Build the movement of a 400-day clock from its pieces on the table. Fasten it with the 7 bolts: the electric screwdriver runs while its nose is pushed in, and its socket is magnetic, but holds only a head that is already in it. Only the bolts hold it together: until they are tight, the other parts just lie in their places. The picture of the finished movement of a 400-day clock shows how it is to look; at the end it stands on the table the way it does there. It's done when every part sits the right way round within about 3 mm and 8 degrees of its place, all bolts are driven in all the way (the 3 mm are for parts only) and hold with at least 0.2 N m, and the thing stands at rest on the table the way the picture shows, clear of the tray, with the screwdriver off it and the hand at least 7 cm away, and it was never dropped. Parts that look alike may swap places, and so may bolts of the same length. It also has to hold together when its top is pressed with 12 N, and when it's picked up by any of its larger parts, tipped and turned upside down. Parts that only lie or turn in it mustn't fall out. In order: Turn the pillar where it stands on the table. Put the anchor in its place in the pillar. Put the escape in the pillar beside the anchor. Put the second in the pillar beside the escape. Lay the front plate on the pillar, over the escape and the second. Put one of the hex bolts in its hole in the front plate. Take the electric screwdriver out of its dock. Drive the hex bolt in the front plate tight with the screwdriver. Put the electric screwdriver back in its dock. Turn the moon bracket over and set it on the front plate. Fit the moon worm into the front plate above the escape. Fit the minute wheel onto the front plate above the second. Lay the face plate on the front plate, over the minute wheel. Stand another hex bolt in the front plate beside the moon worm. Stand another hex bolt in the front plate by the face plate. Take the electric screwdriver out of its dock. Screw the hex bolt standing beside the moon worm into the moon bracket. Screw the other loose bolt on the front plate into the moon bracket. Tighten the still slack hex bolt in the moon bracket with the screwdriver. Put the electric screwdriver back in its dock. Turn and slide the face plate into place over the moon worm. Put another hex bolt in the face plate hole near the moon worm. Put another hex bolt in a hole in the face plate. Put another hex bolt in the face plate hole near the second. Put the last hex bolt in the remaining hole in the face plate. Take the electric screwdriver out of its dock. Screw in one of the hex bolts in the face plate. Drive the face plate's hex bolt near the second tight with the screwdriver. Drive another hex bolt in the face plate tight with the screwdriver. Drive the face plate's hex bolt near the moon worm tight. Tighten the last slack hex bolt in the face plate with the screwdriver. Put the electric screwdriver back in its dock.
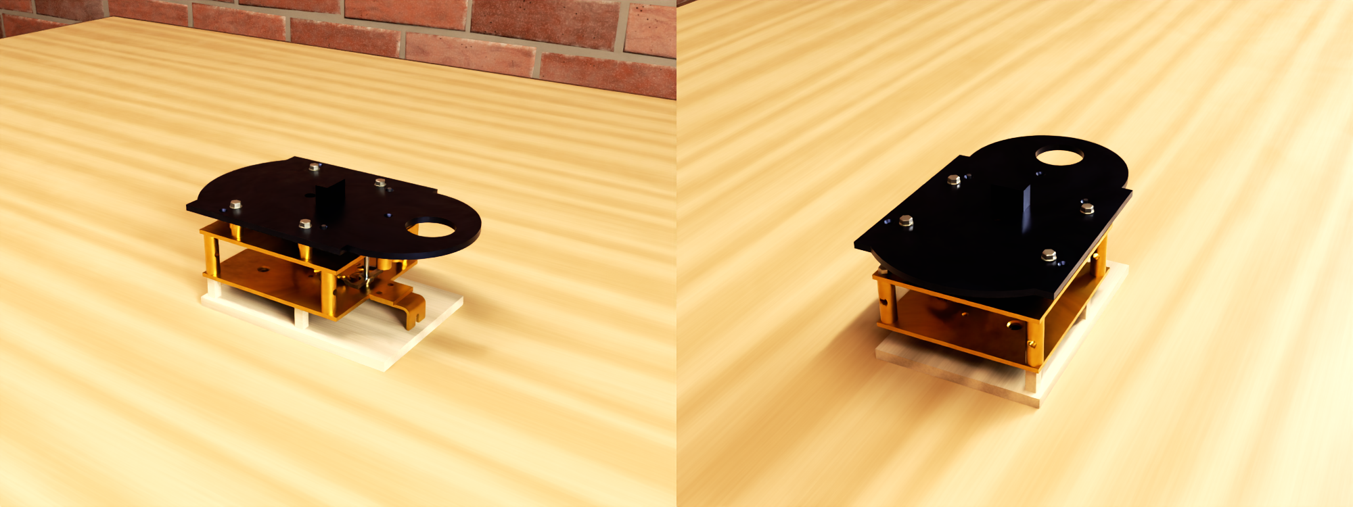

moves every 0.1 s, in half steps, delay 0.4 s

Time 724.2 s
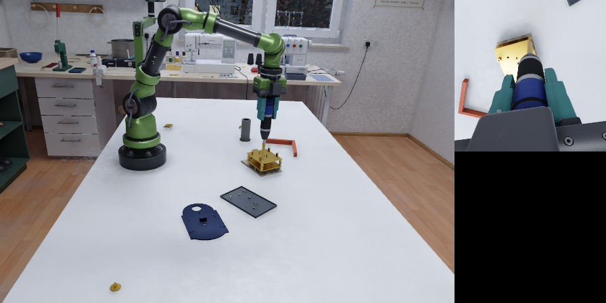C524 R537592525499600498410499457035e461520531

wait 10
R500500500
R500502500
R500502500
R500502500
R500504500
R498504499
R498506499
hold
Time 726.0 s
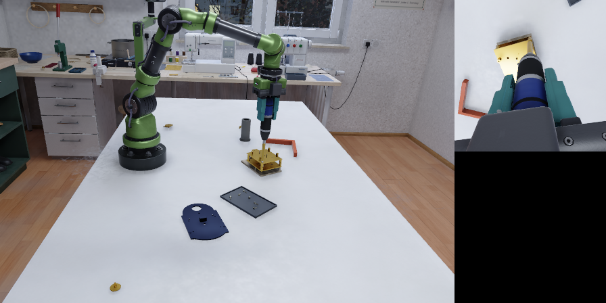C524 R537593525499600498410499457035e461520531

hold
hold
hold
hold
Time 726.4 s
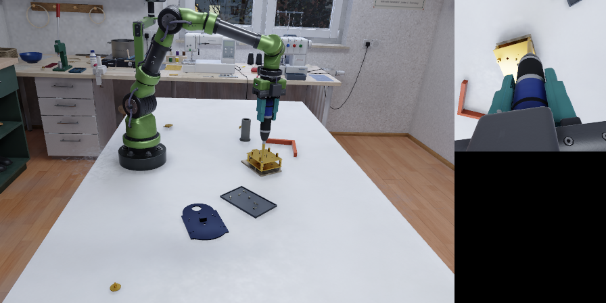C524 R536593525499600498410499457035e461520531

hold
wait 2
R500504500
hold
hold
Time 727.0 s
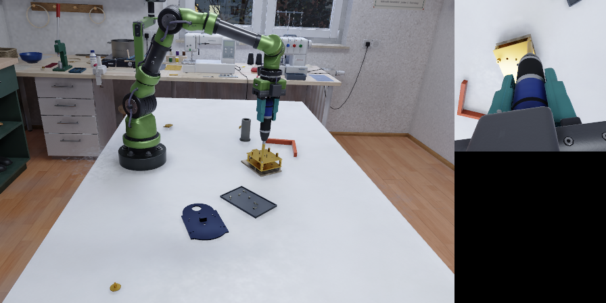C524 R536593525499600498410498457035e461520531

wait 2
R502506501
R502508501
R502510501
R499512502
R499512502
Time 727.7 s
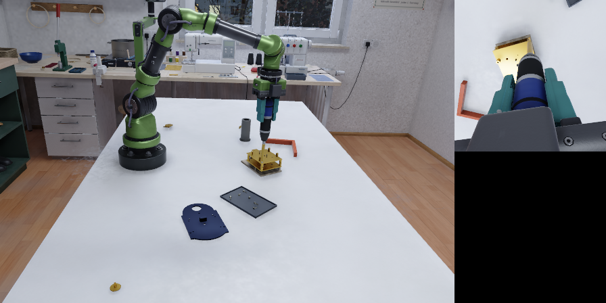C524 R536593525499600498410498457035e461520531

R500512500
hold
R502514501
hold
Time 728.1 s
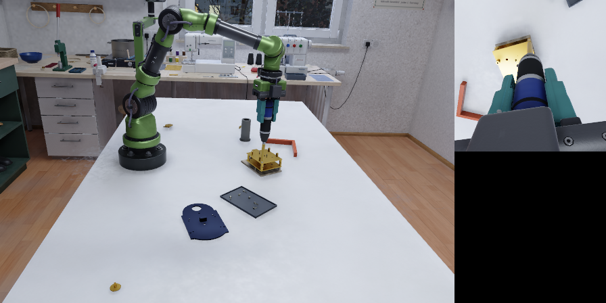C524 R536594525499600498410498457035e461520531

hold
R499516502
hold
R500516500
hold
R500518500
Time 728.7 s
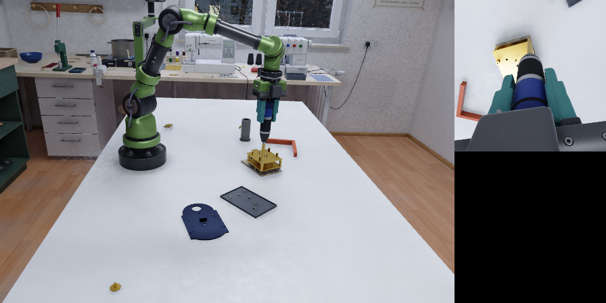C524 R536594525499600498410498457035e461520531

hold
hold
hold
R500520500
hold
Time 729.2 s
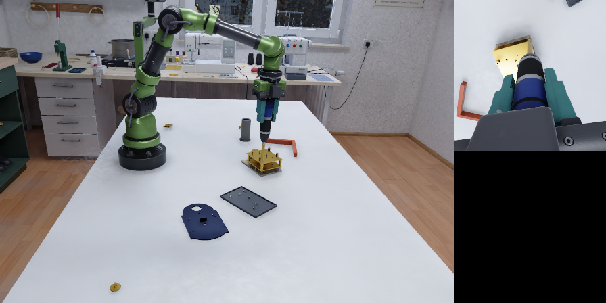C524 R536594525499600498410498457035e461520531

hold
hold
R500520503
R500522503
hold
hold
hold
hold
R500524500
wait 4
R500526500
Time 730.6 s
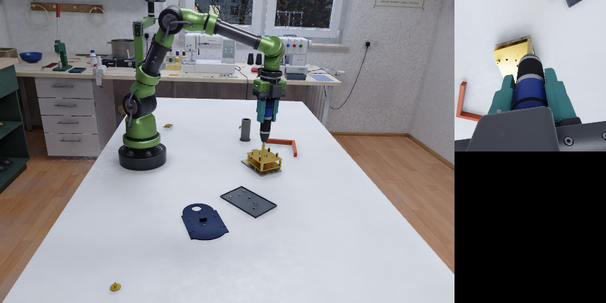C524 R536594525499600498410498457035e462520531

hold
hold
R500498500
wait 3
R500504500500500500500
hold
R500504500
